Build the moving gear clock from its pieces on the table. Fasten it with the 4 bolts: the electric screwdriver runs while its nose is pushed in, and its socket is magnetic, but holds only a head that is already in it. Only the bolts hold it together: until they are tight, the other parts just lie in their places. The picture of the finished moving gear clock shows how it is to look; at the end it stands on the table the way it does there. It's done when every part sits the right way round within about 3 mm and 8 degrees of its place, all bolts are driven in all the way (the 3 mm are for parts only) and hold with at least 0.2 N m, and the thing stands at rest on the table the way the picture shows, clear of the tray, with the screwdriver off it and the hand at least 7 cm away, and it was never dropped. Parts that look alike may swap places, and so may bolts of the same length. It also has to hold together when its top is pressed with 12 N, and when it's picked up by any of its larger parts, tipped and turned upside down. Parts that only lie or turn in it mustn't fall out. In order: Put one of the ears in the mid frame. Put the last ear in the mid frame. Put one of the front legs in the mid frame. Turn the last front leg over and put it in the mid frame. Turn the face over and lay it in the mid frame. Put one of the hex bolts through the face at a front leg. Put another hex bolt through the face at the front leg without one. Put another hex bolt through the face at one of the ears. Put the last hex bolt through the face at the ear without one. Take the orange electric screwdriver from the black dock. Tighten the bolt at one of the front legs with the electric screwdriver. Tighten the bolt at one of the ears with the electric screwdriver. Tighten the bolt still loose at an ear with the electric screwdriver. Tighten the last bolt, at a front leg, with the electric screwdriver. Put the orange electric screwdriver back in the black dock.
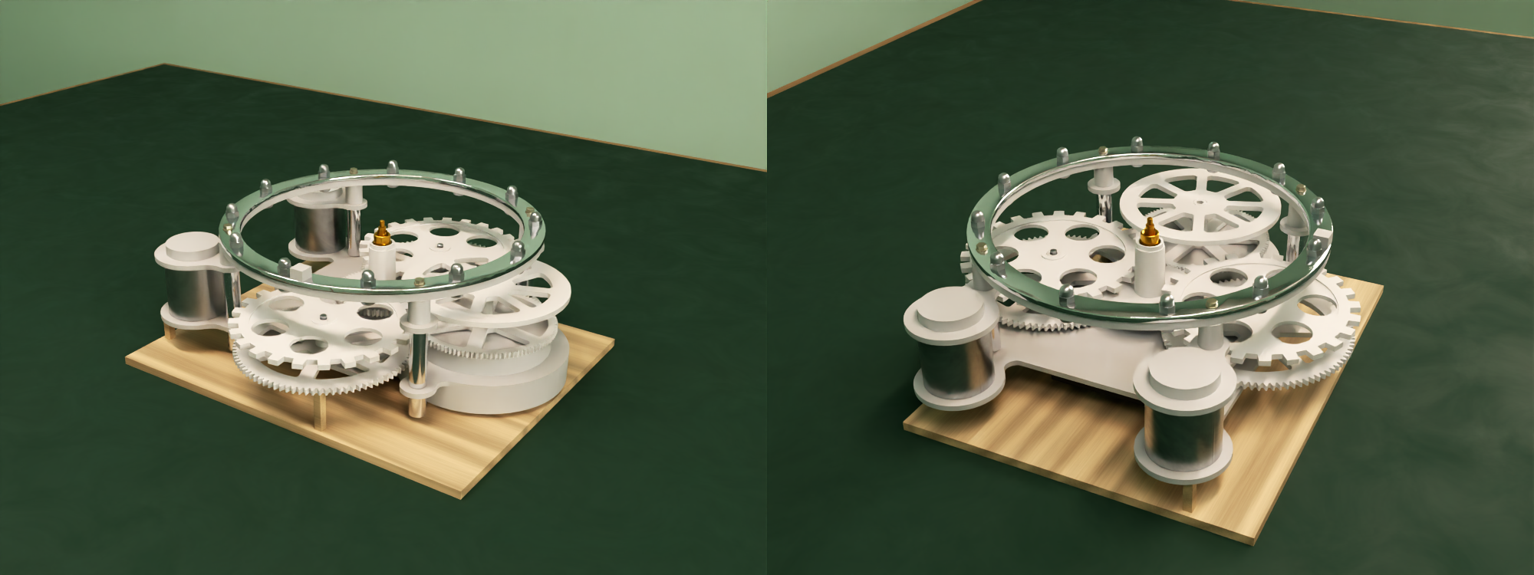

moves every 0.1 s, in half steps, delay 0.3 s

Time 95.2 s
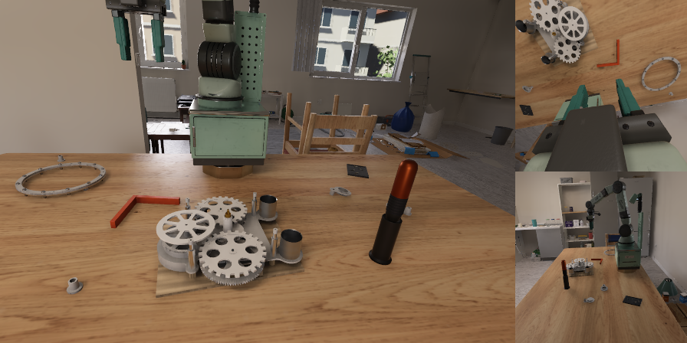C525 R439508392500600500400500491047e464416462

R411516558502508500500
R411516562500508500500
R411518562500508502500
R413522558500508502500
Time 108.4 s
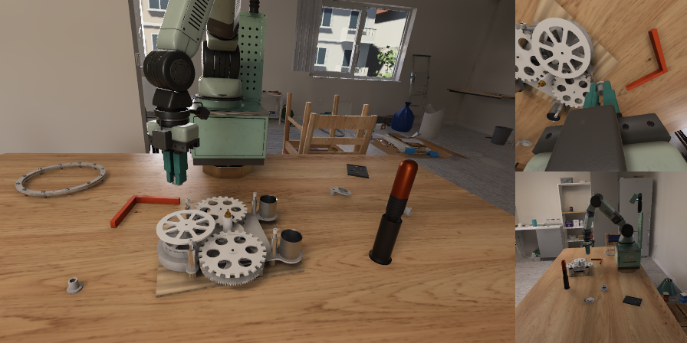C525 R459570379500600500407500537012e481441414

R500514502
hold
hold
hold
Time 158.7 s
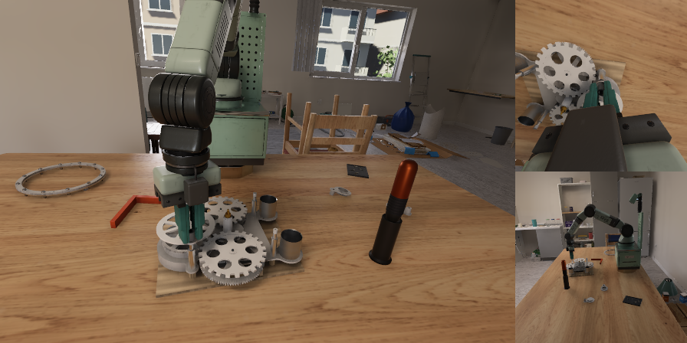C525 R475577341500600499417500444013e483460399

R500506498
R498506498
hold
hold
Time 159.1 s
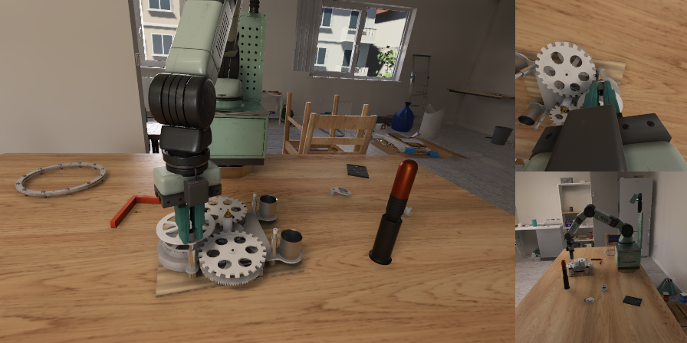C525 R475577341500600500417500444013e483461399

R496506501
R494506501
R496506503
R497506504
R497506506
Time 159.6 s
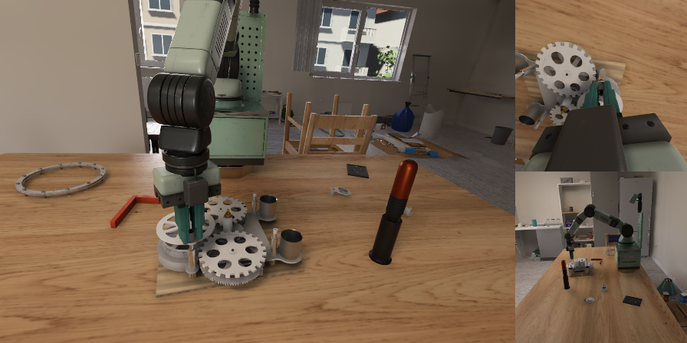C525 R475577341500600500417500444013e483461399

R501506504
R503506504
R504508503
hold
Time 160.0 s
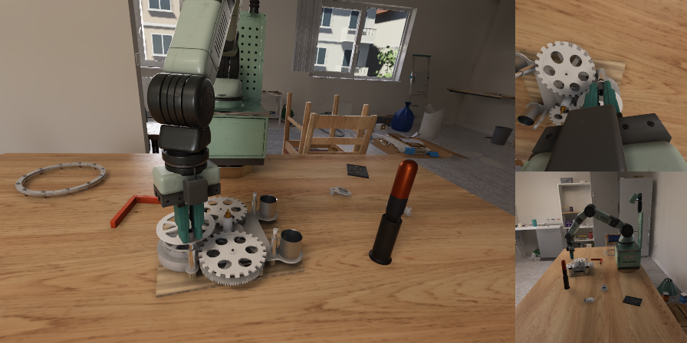C525 R475577341501600499417500444013e482460399

R508506503
R508506501
R508508497
R508506497500498498500
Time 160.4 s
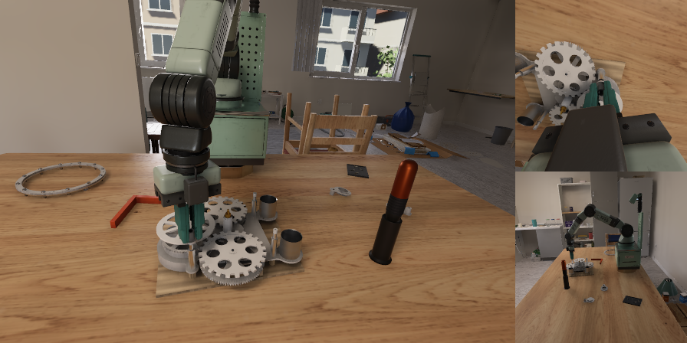C525 R475577341500600499417499444013e483460399

R505506495
R505506495
R507506493
R505506493
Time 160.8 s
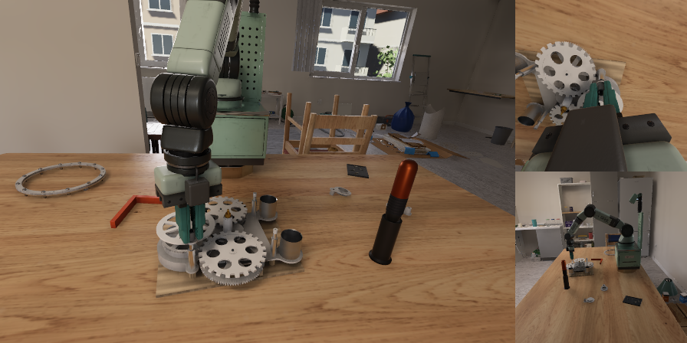C525 R475577341499600499417499444013e484461399

R501506494
R501504494
R499504494
R497504494
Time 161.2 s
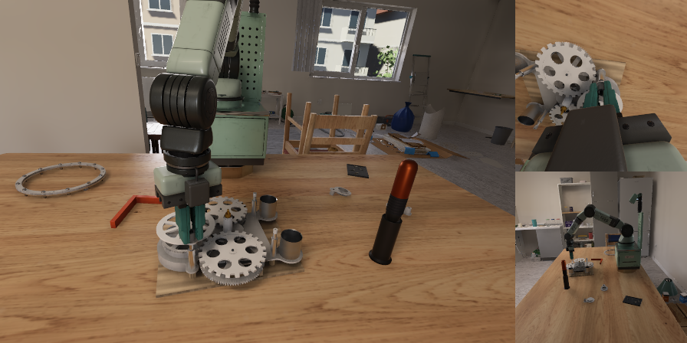C525 R475577340499600500417500444013e483461399

R495504495
R494504497
R494504499
R494506499
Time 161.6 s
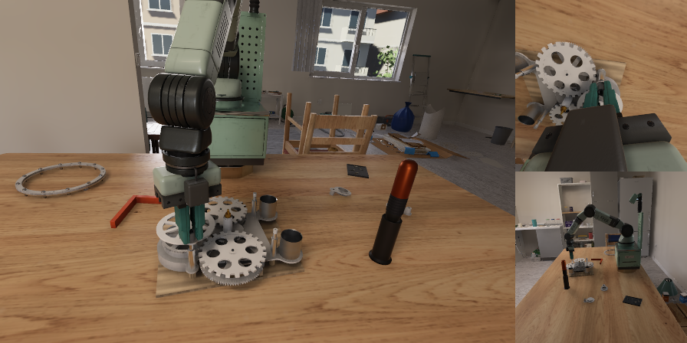C525 R475577340500600500418500443013e483461399

R494506501
R494506503
R497506504
R497506506
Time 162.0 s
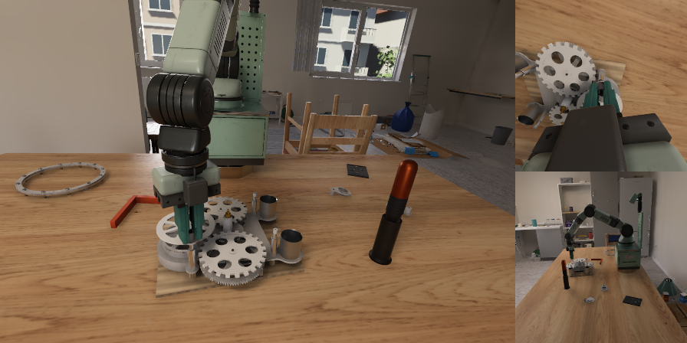C525 R475577340501600499418500443013e482460399

R498504502
R498504500
hold
R498504498
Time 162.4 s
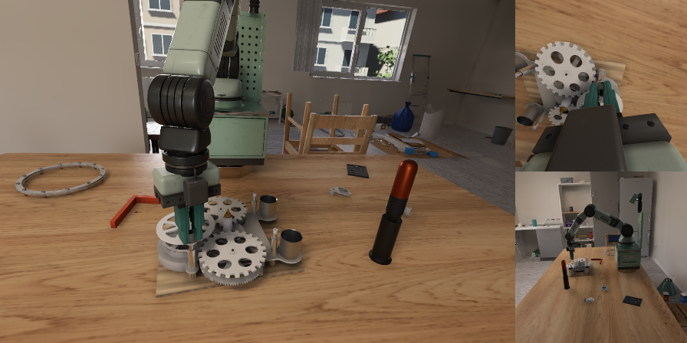C525 R475577341501600498418499443013e482460399

R500506498
R500508498498500498500
R500510500
R500510498
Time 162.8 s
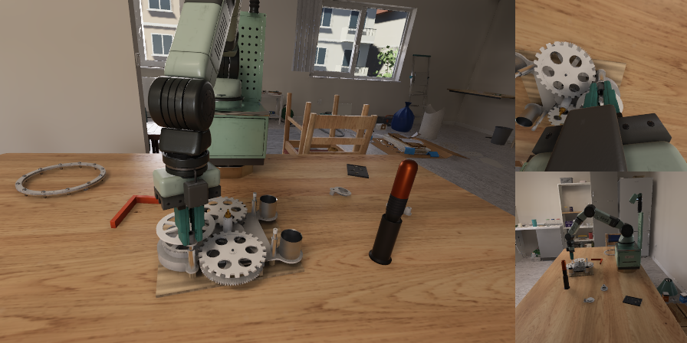C525 R475578341501600499418500443013e482461399

R500510500
R500508500
R500508500
R500510500
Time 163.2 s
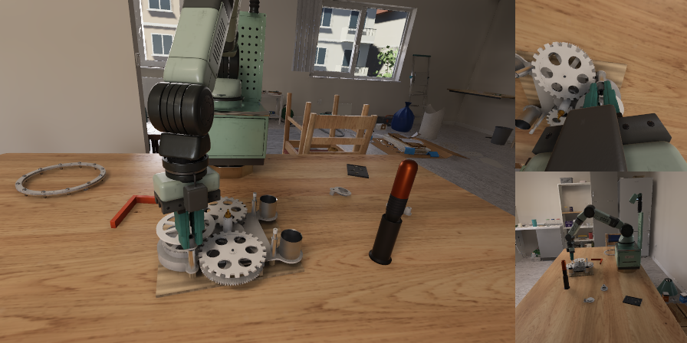C525 R475580341501600498418500443013e482462398

R500510500
R500512500
hold
R500512502
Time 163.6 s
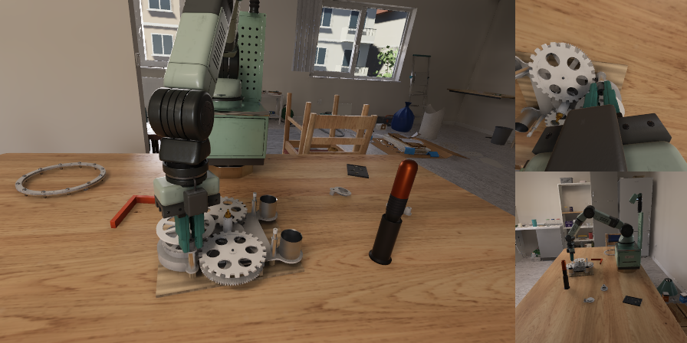C525 R475581341501600498418500443013e481463397

R500510502502500500500
R501508504
hold
R501510504
R500500500500500500500
hold
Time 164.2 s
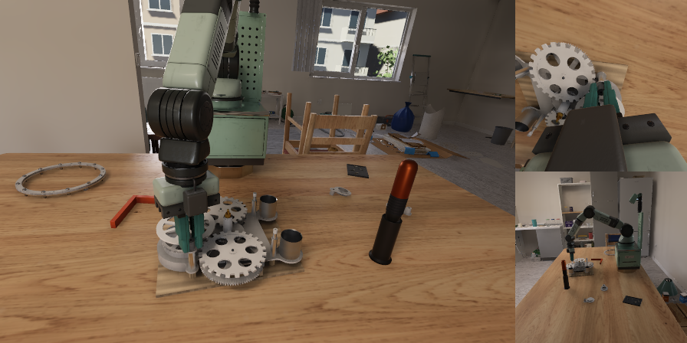C525 R475581341502600498418500443013e481463397

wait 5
R500500500500500500514
R500500500500500500513
hold
hold
hold
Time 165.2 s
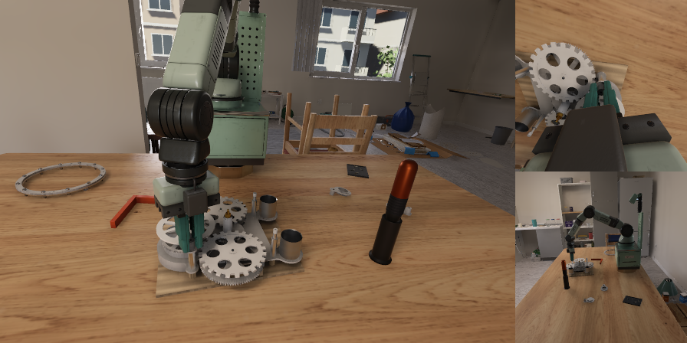C525 R475581341502600498418500443013e481463397

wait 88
R500486500
R500470502500500500505
R511464507
R526470515500502500500
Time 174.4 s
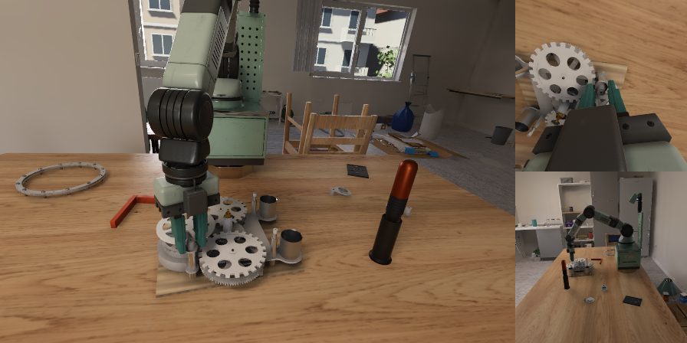C525 R475581341502600498418500443026e481463397

R550474526500504500500
R571478537502504500497
R591484546
R593490548500504502500
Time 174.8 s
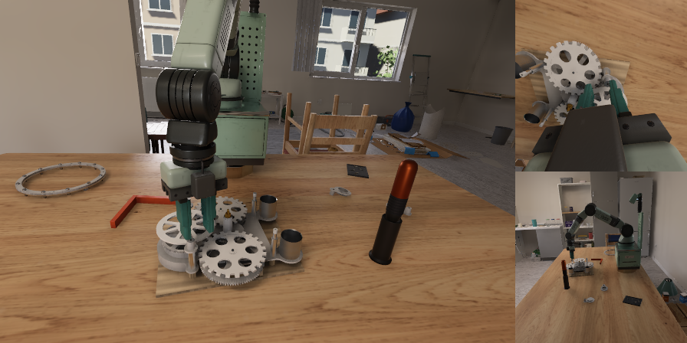C525 R479574343502600498417500444031e483458401

R597496548
R599498547502504500500
R597498548
R597498548500502500500
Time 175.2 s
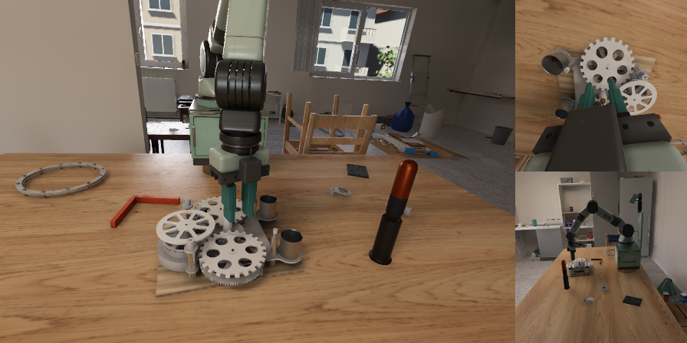C525 R498571353501600498415500447028e494452408

R595500550500504500500e562498540
R591502550
R598502552502502500500
R600502553500504500500
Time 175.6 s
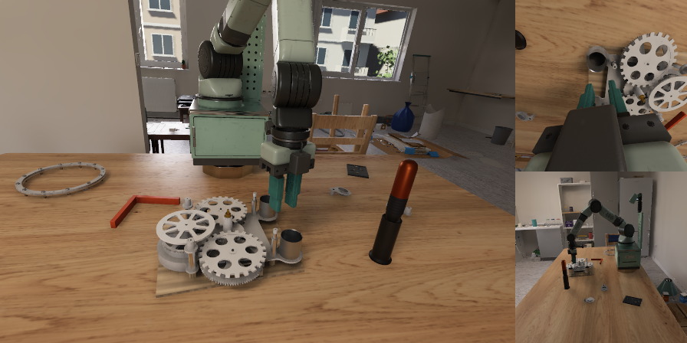C525 R519571363501600498414500448028e506450415

R602502555500504500500
R600504551
R600508551502502500500
R602510555502504500500
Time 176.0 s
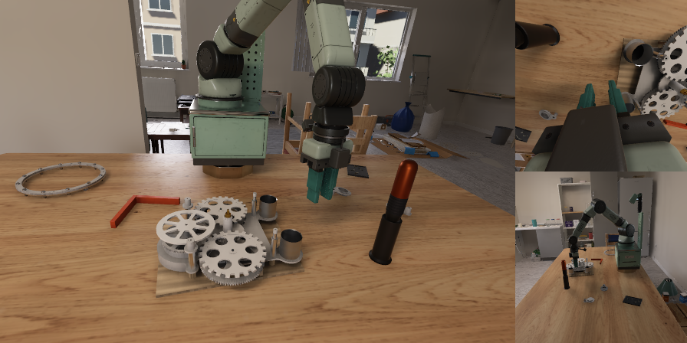C525 R540571375501600499413500451028e519451424

R600510553
R600512551500502500500e552532545
R597512550500504500500
R597514550
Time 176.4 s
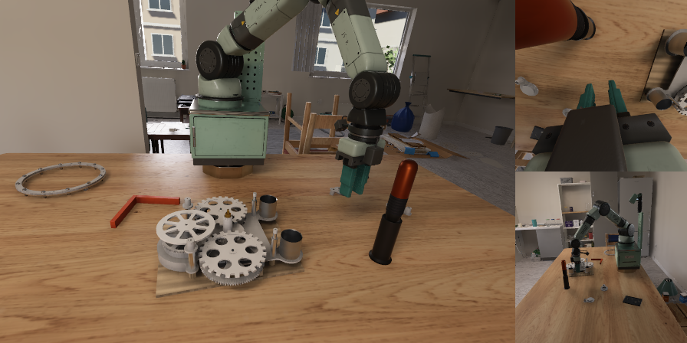C525 R562573386500600500412500453028e530455433

R600518551500502500500
R593522548500504500500
R593526548
R591530544500504498500
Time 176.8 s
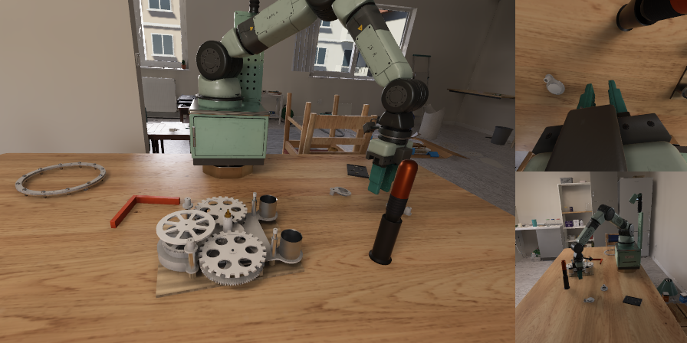C525 R583576397500600500411500455028e541462442

R586534541
R577538534502502500500
R558544525502502500500
R539548517500502498500
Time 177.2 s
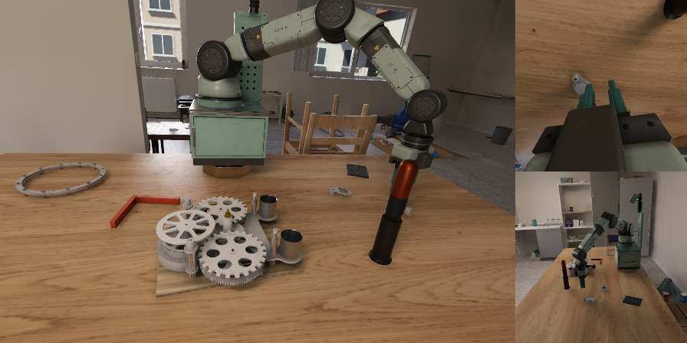C525 R603582407500600500410500457028e550475448

R519542510500502498500
R506530503
R502516500
hold
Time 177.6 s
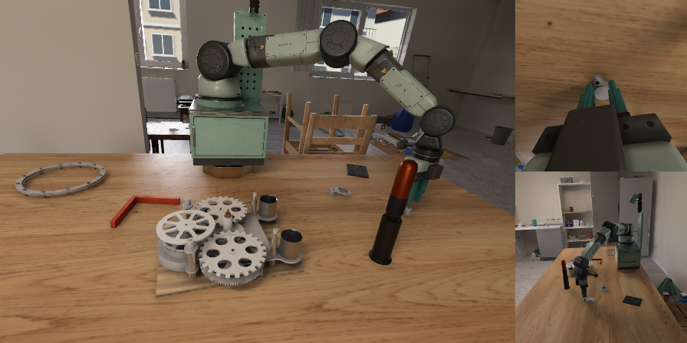C525 R615591412500600500409500458028e555491450

hold
hold
hold
hold
hold
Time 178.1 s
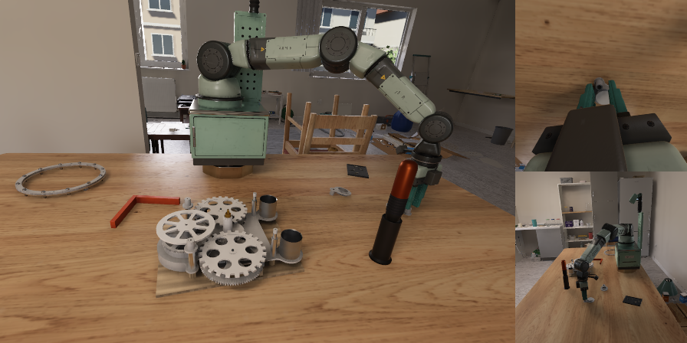C525 R615594412500600500409500459028e555494449

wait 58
R500494500
R500482502500498500500
R502476502500494500500
R504480501500488500500
R504494499500484500500
R504512499500486500500
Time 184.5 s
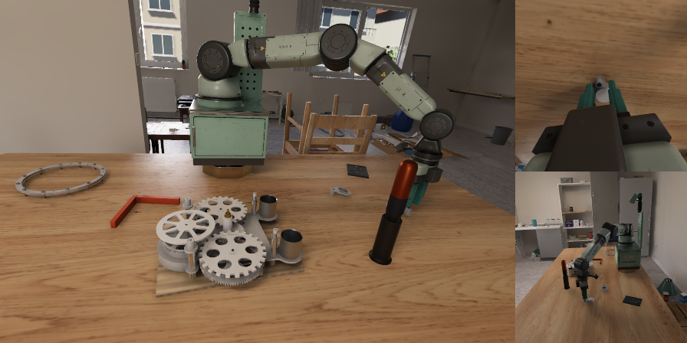C525 R615592412500600500409500458028e555493450

R502524500500490500500
R500524500
R500516500
R502508500
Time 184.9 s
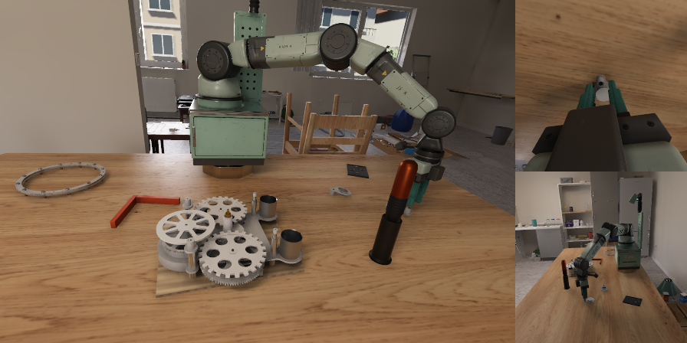C525 R616592412500600500414500449028e555492449

hold
hold
hold
hold
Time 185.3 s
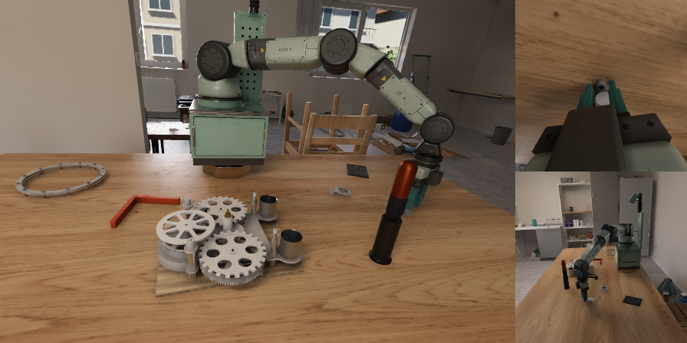C525 R616595412500600500415500448028e555495449

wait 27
R500508500
R500518500
R500522500
R500518500
R500510500
hold
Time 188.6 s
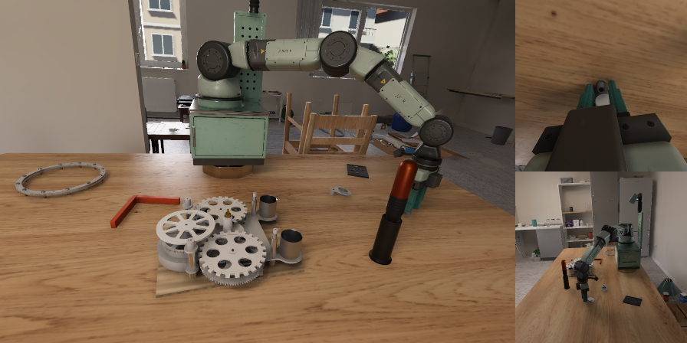C525 R616597412500600500415500448028e555497448

hold
R500500500500500500472
hold
hold
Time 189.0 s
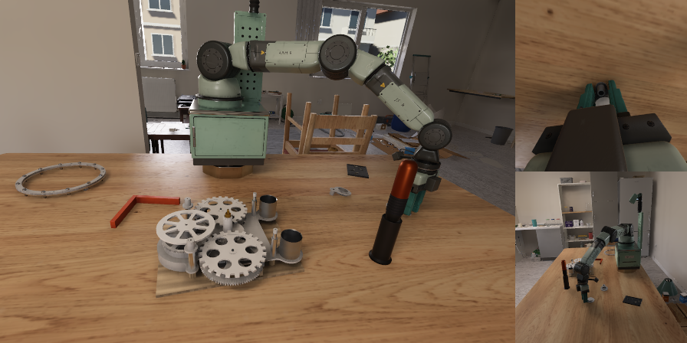C525 R616599412500600500415500448028e555499448

hold
hold
hold
hold
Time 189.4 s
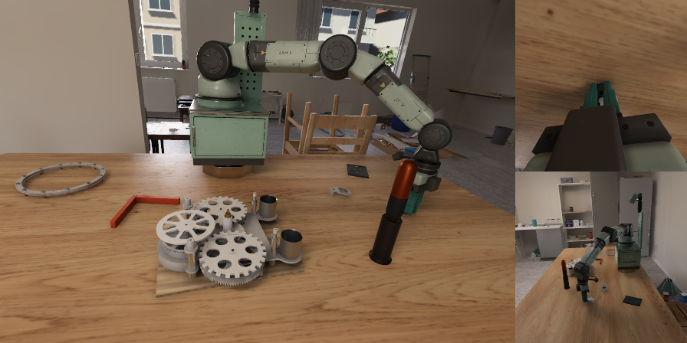C525 R616599412500600500415500448013e555499448

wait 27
R500492502
R498476502
R492456499500508500500e500458514
R479436497500520500500
R457428492500530500500
R429434483500538502500
R410444478500542502500
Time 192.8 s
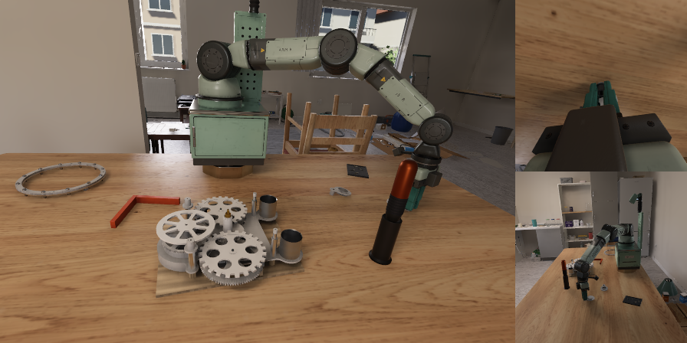C525 R615594413500600500413501450013e555494449

R406452476500544502500
R406460478500544502500
R402468479500542502500
R398472477500542500500
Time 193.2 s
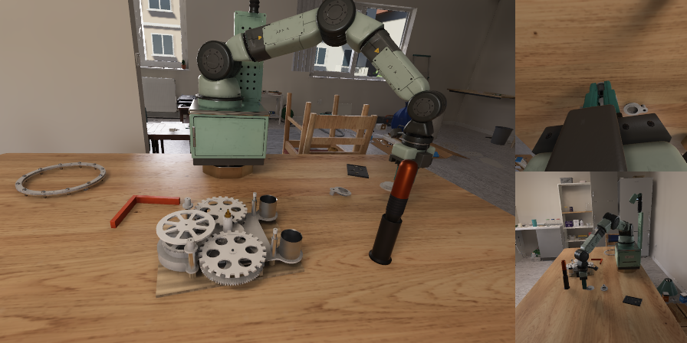C525 R602580409501600500403501474013e550474452

R394474476500542500500
R394478478500542502500e465452497
R394480480500542502500
R394480480500542500500
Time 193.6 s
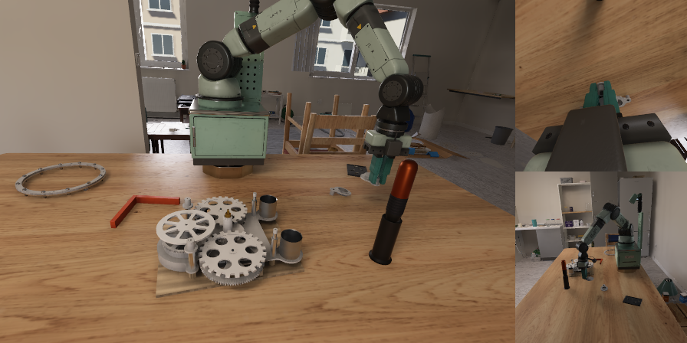C525 R580573405501600500400501507013e542458452

R394484476500542500500
R394490476500542502500
R394494478500542502500
R392496476500544500500e468482474
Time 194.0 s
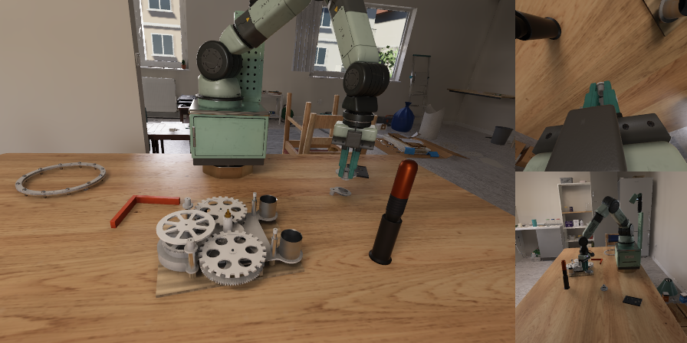C525 R557568400501600500407501538013e534448450

R394498476500544500500
R398500475500544500500
R398504473500546502500
R404510476500544502500
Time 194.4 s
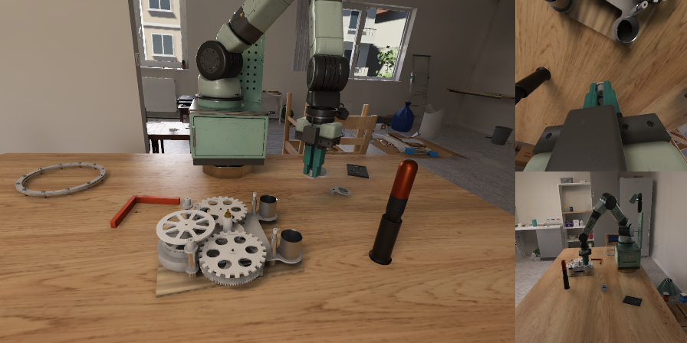C525 R534567395500600500425501566013e526443444

R417516483500542500500
R438520490500536500500
R461526495500526500500
R481528496500516500500
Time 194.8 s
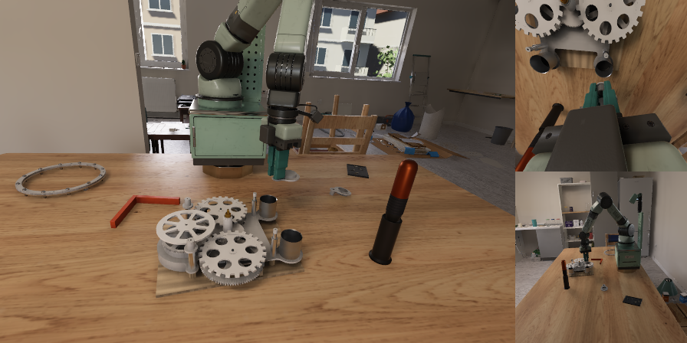C525 R512567390500600500450500587013e519442436

R494526497500508500500
R500520498
R500510500
hold
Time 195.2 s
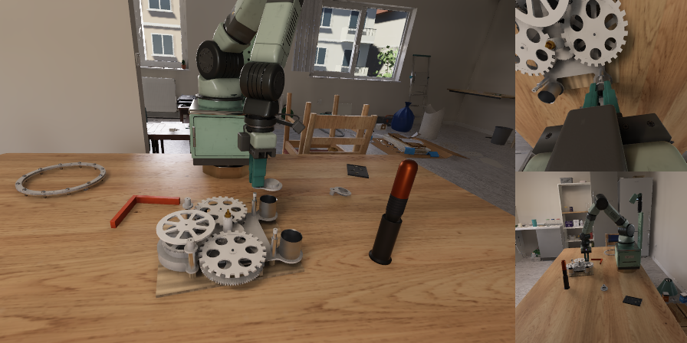C525 R503573388500600500470500595013e516444429

hold
hold
hold
hold
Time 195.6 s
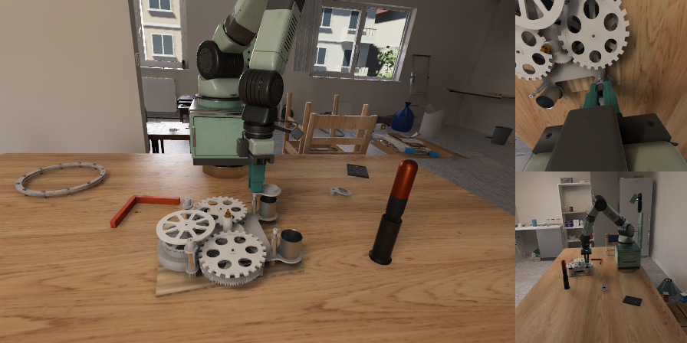C525 R502575388500600500471500596013e516446427

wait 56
R498502498
R496504499
R498506500
R498504500
R498504500
hold
hold
